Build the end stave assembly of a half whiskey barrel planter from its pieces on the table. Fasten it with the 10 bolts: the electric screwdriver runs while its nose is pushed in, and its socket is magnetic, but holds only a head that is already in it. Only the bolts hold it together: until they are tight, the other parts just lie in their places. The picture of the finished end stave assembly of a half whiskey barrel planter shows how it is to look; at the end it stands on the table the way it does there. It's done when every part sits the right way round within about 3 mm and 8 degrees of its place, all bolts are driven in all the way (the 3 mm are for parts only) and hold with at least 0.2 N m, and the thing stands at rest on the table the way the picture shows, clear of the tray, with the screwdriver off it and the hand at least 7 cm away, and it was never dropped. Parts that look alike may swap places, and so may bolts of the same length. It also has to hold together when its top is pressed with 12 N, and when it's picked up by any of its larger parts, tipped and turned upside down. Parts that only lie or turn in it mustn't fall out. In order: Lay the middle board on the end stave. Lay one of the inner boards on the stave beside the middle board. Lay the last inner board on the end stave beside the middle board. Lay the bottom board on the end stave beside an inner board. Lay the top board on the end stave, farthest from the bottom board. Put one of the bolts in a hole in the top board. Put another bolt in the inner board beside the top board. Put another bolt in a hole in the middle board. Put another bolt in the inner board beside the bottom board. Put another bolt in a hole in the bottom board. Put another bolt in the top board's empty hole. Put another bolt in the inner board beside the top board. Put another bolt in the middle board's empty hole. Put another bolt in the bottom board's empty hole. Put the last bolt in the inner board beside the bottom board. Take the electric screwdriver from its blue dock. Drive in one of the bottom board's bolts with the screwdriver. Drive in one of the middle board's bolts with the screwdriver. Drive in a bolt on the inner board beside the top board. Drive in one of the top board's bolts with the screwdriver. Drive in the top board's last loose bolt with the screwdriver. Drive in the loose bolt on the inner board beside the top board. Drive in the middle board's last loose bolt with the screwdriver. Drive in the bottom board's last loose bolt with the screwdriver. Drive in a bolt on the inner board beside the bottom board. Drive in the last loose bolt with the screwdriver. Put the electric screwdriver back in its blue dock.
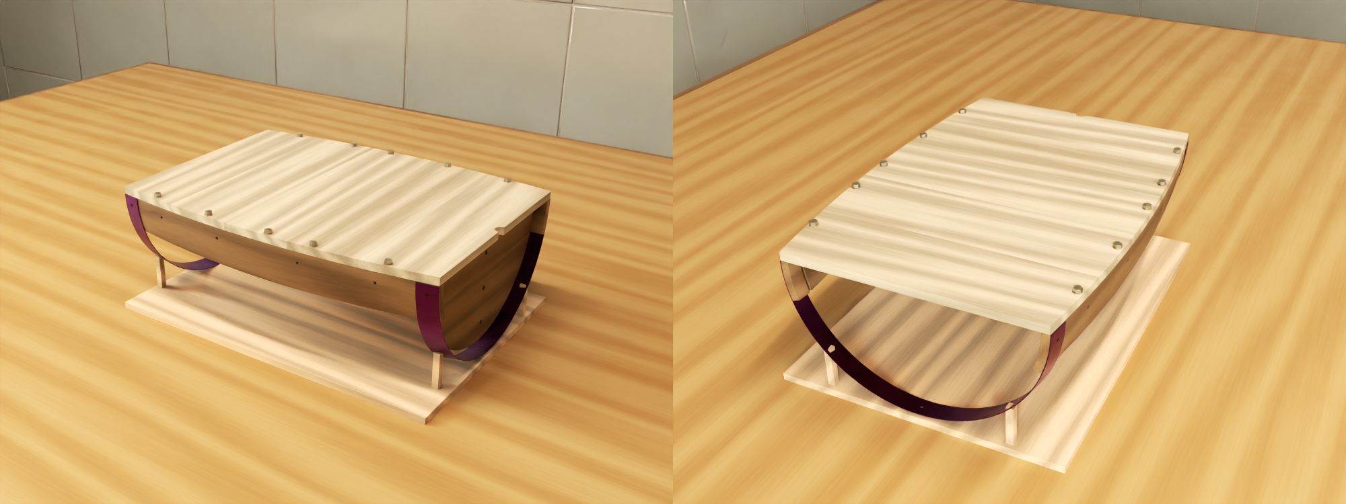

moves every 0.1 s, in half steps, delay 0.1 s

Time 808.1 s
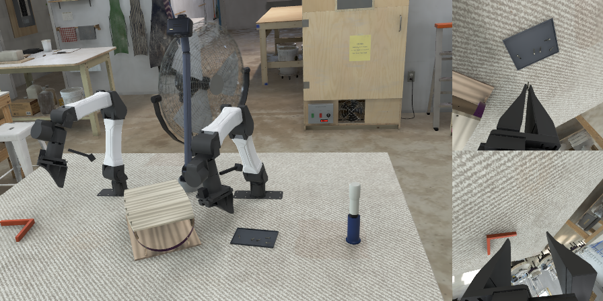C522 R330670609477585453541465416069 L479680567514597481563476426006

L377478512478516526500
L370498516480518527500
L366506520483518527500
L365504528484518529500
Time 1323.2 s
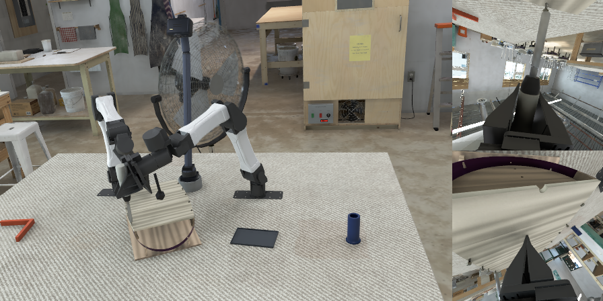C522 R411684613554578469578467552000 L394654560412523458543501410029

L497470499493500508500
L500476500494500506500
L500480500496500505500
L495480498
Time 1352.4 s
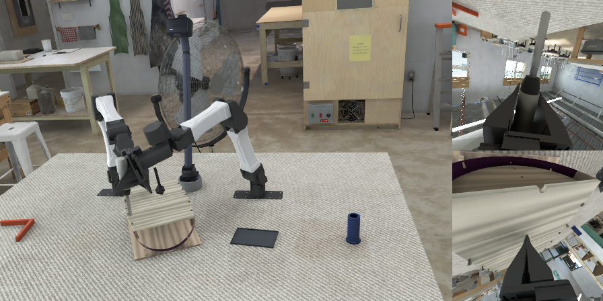C522 R411684613554578469578467552000 L395648560412522458543500410029

hold
hold
hold
hold
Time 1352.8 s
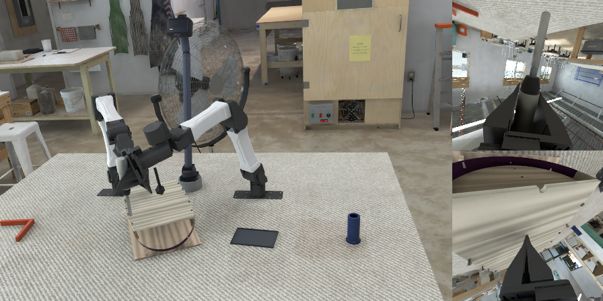C522 R411684613554578469578467552000 L395648560412522458543500410029

hold
hold
hold
hold
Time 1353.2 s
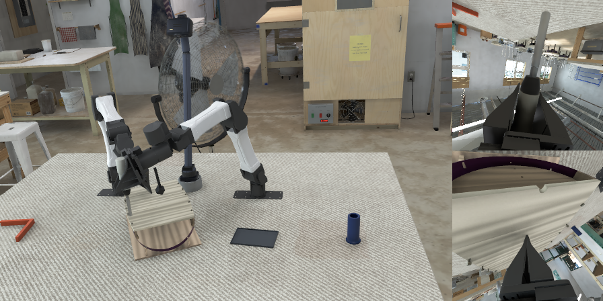C522 R411684613554578469578467552000 L395648560412522458543500410029

hold
hold
hold
hold
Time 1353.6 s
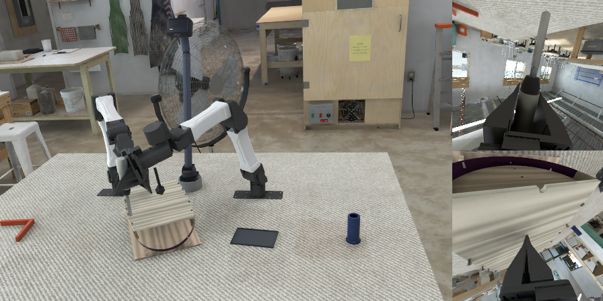C522 R411684613554578469578467552000 L395648560412522458543500410029

hold
hold
hold
hold
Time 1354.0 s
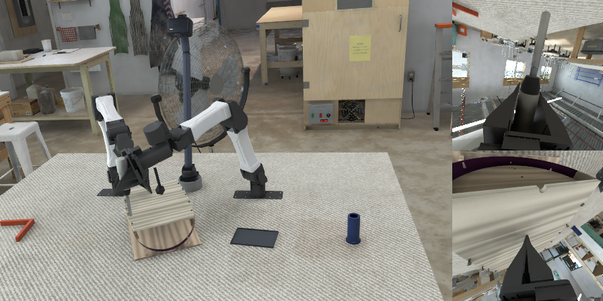C522 R411684613554578469578467552000 L395648560412522458543500410029

hold
hold
hold
hold
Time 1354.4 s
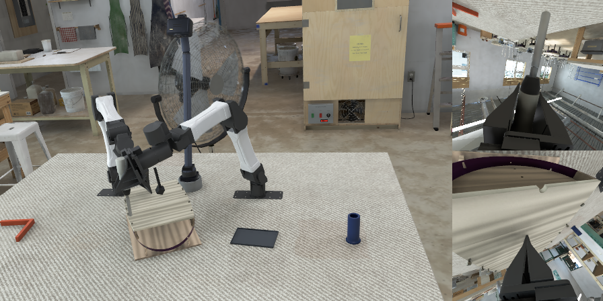C522 R411684613554578469578467552000 L395648560412522458543500410029

hold
hold
hold
hold
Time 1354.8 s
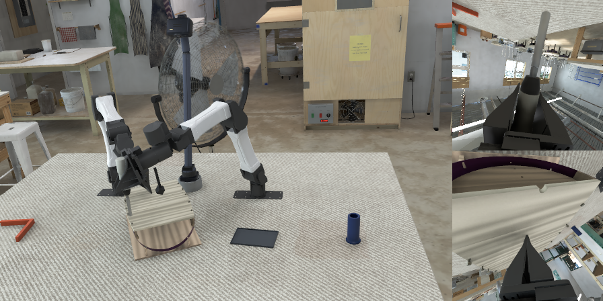C522 R411684613554578469578467552000 L395648560412522458543500410029

hold
hold
hold
hold
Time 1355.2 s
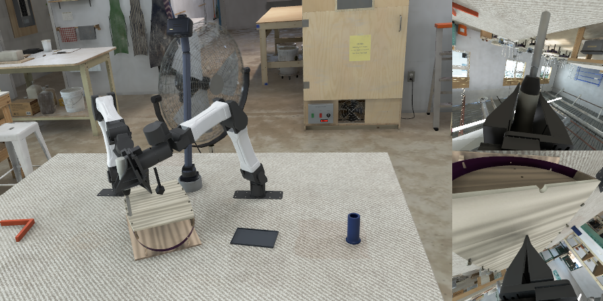C522 R411684613554578469578467552000 L395648560412522458543500410029

hold
hold
hold
hold
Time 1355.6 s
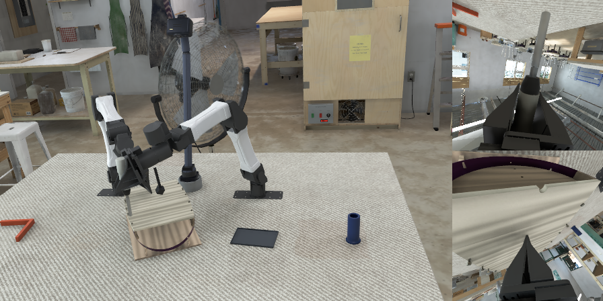C522 R411684613554578469578467552000 L395648560412522458543500410029

hold
hold
hold
hold
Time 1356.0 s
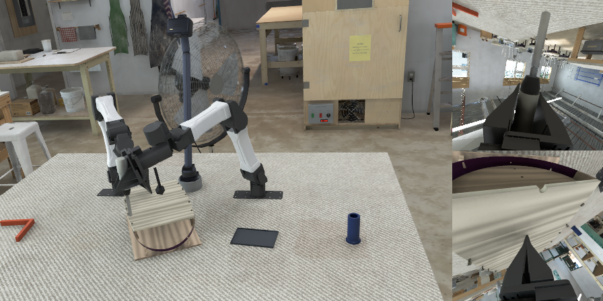C522 R411684613554578469578467552000 L395648560412522457543500410029

hold
hold
hold
hold
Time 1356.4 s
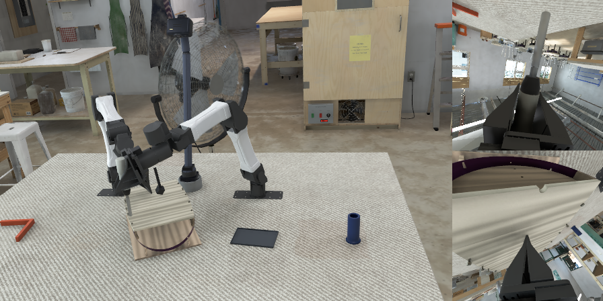C522 R411684613554578469578467552000 L395648560412522457543500410029

hold
hold
hold
hold
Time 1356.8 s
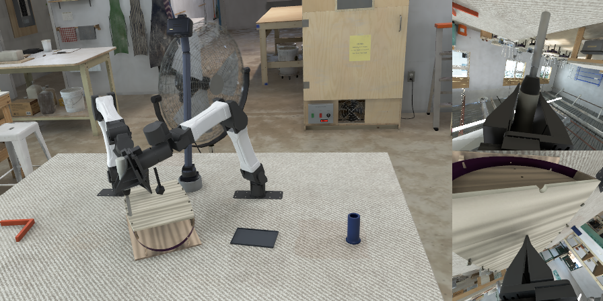C522 R411684613554578469578467552000 L395648560412522457543500410029

hold
hold
hold
hold
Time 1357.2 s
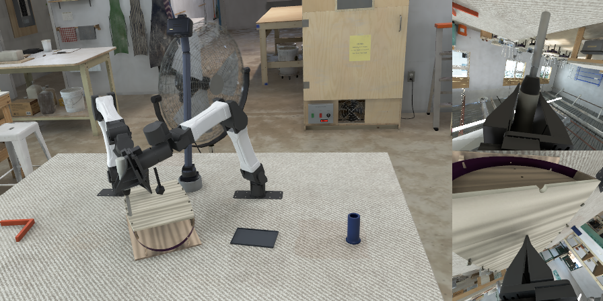C522 R411684613554578469578467552000 L395648560412522457543500410029

hold
hold
hold
hold
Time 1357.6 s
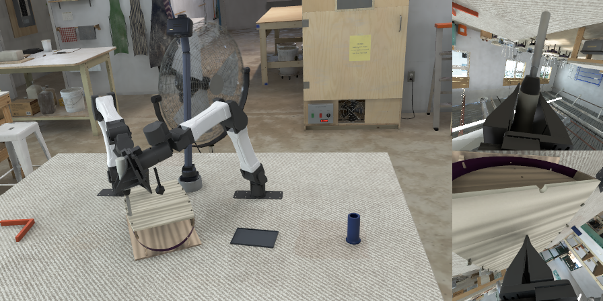C522 R411684613554578469578467552000 L395648560412522457543500410029

hold
hold
hold
hold
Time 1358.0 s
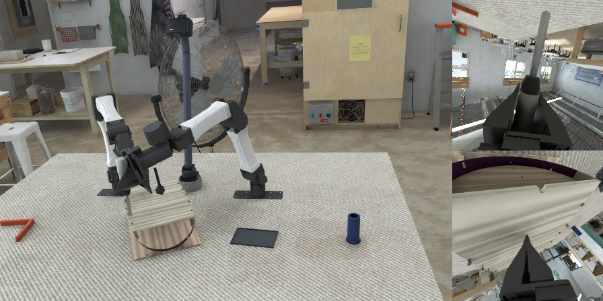C522 R411684613554578469578467552000 L395648560412522457543500410029

hold
hold
hold
hold
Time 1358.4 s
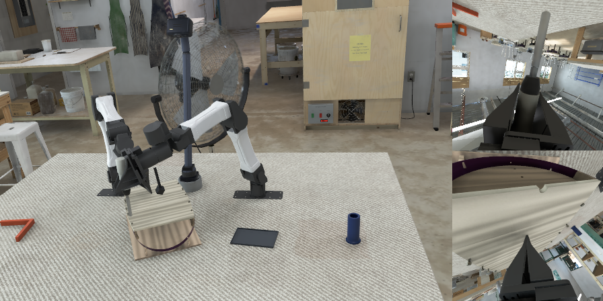C522 R411684613554578469578467552000 L395648560412522457543500410029

hold
R477542528
R480520522514502513500
R487494514507500512500 L494444497
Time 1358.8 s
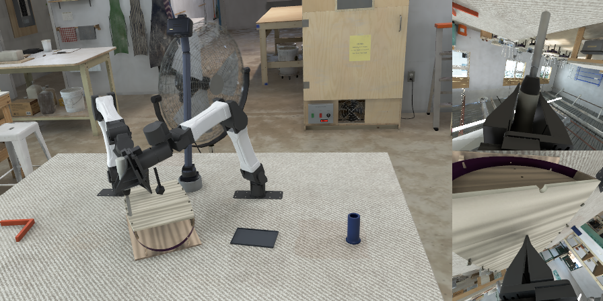C522 R411684613554578469578467552000 L395648560412522457543500410029

R496476505489490522500 L488444511487504514500
R512462493465476532500 L479442529487508514500
R525458487443464547500 L468442554487512514500
R523462488434458559500 L460440576488516516500
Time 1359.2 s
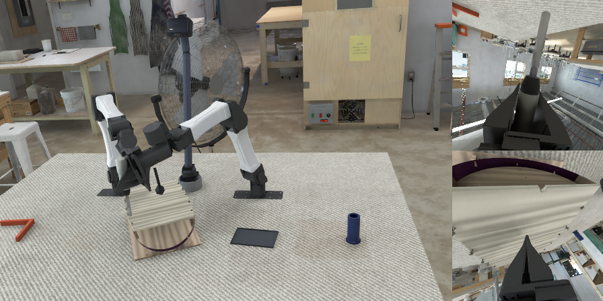C522 R412680613546581464577483562000 L393648563411522459542500409029

R518478495431456565500 L461438576488516516500
R515492499431458567500 L470436562487514518500
R516498505438464561500 L481440536
R515500510448470551500 L488446516487504518500
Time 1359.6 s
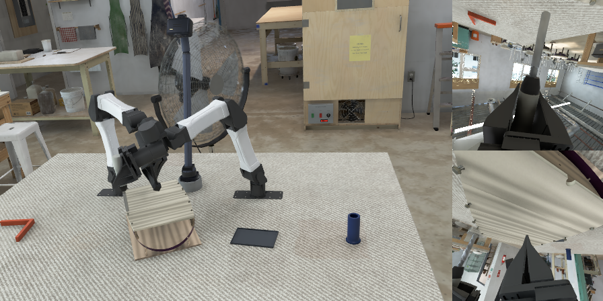C522 R415677612527577442555537575000 L388650575408523467534500406029

R512502509461478537500 L493448504
R508508507474486523500 L496442500
R505518504486492512500
R503524501
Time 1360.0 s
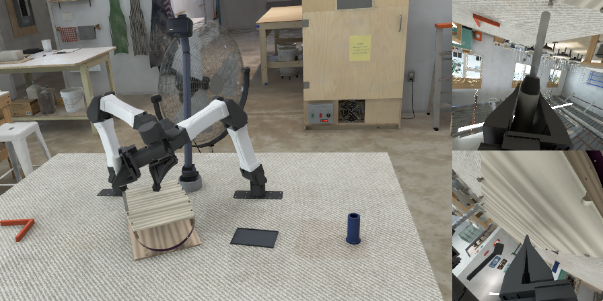C522 R417678613519567429536563569000 L387652576408523468533501406029

R500520500
R500512500499500503500
hold
hold
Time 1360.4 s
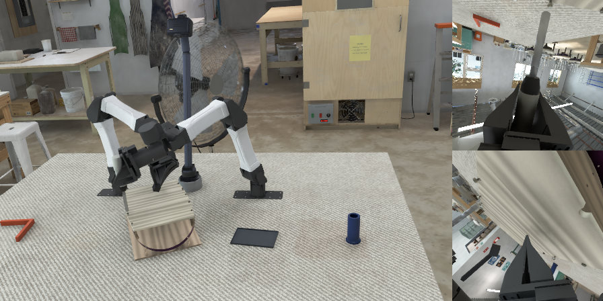C522 R417681613519567428534564569000 L387652576408523468533501406029

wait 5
R500508500
R500512500503500501500
R497520504
R496526509506498503500
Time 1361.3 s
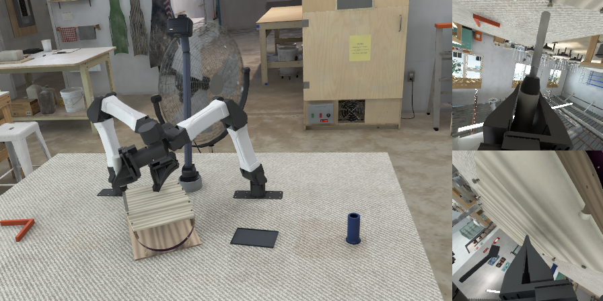C522 R417682613519567428534564569000 L387652576408523468533501406029

R491532512510498506500
R491534516511498508500
R487546525517496511500
R478558530522496515500
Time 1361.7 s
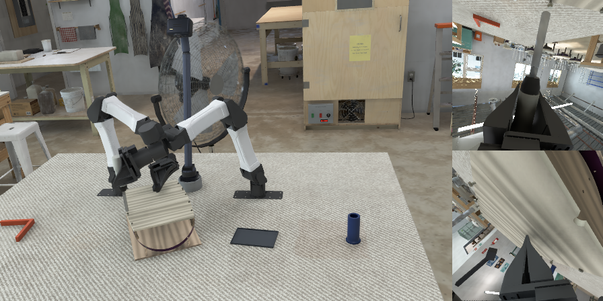C522 R417683614519568429533563570000 L387652576408523468533501406029

R477562533525496516500
hold
hold
hold
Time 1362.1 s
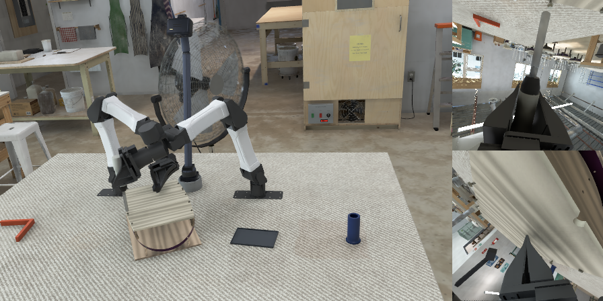C522 R417684614519568429533563570000 L387652576408523468533501406029

hold
hold
hold
hold
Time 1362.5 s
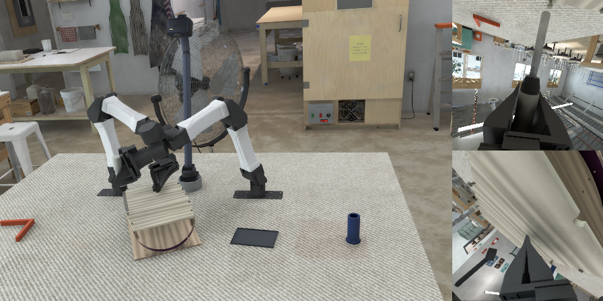C522 R417684614519568429533563570000 L387652576408523468533501406029

hold
hold
hold
hold
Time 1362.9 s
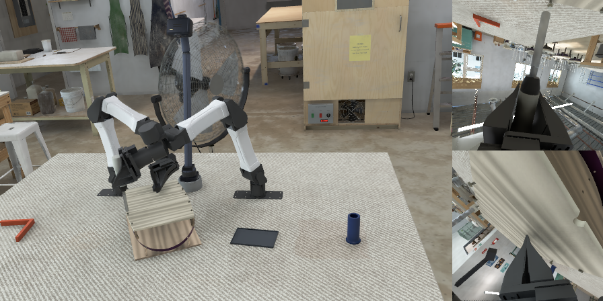C522 R417684614519568429533563570000 L387652576408523468533501406029

hold
hold
hold
hold
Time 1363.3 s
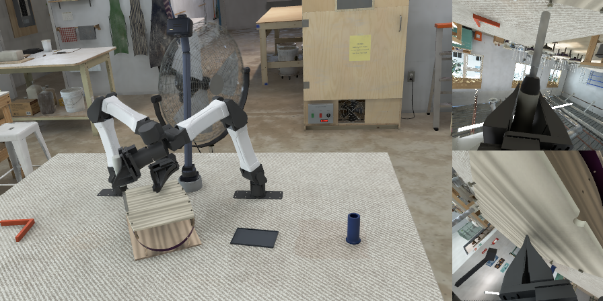C522 R417684614519568429533563570000 L387652576408523468533501406029

hold
hold
hold
hold
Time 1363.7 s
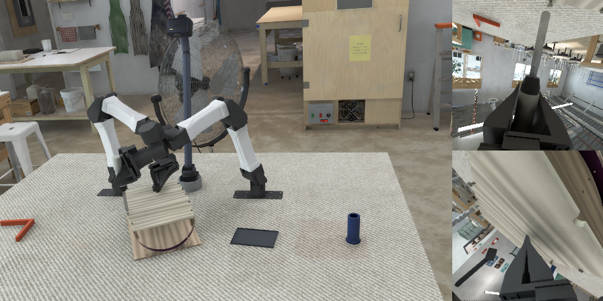C522 R417684614519568429533563570000 L387652576408523468533501406029

hold
hold
hold
hold
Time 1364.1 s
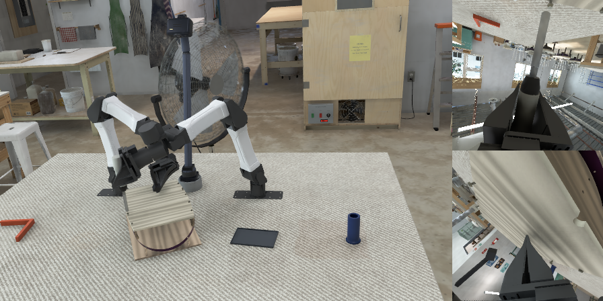C522 R417684614519568429533563570000 L387652576408523468533501406029

hold
hold
hold
hold
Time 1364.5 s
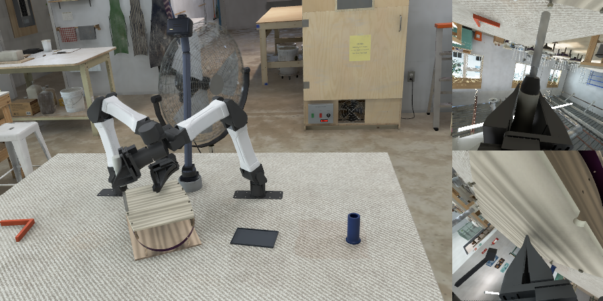C522 R417684614519568429533563570000 L387652576408523468533501406029

hold
hold
hold
hold
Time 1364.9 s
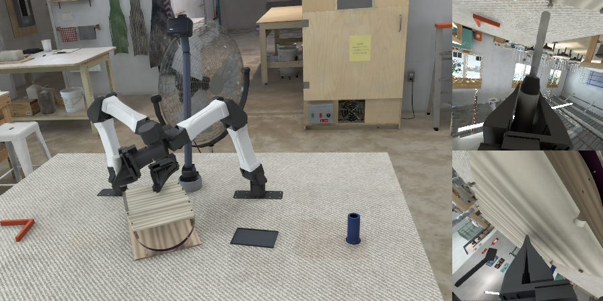C522 R417684614519568429533563570000 L387652576408523468533501406029

hold
hold
hold
hold
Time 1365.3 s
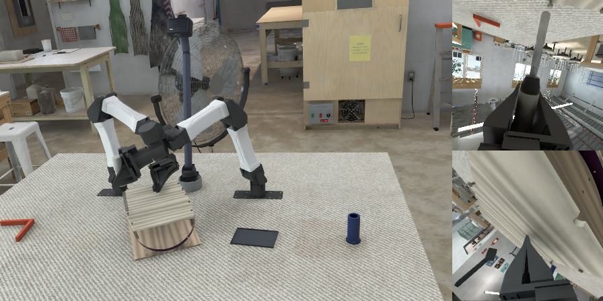C522 R417684614519568429533563570000 L387652576408523468533501406029

hold
hold
hold
hold
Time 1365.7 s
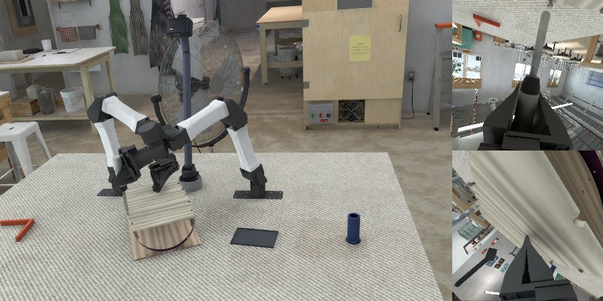C522 R417684614519568429533563570000 L387652576408523468533501406029

hold
hold
hold
hold
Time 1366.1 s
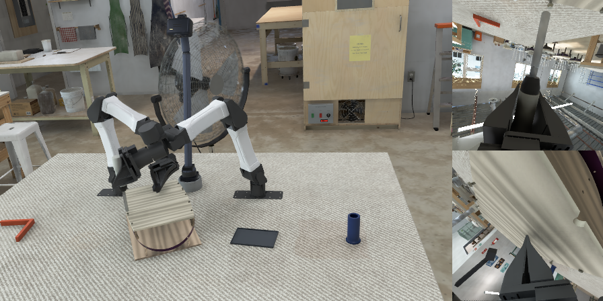C522 R417684614519568429533563570000 L387652576408523468533501406029

hold
hold
hold
hold
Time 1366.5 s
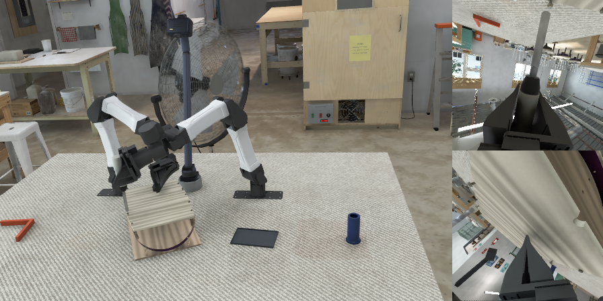C522 R417684614519568429533563570000 L387652576408523468533501406029

hold
hold
hold
hold
